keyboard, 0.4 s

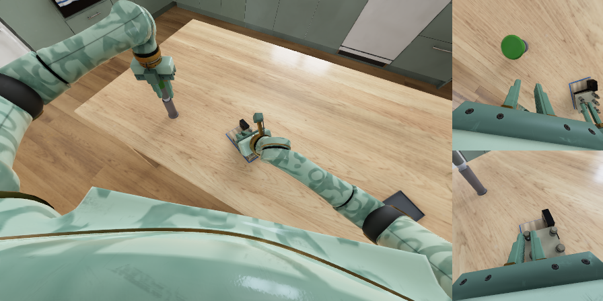R 58 528 337, -36 65 66, 87 -3 50, 13. L -210 409 432, 0 100 0, 100 0 0, 29. Base. Camera 601, 0 89 46, 100 0 0

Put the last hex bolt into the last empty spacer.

R> d1 f8 w1 x10
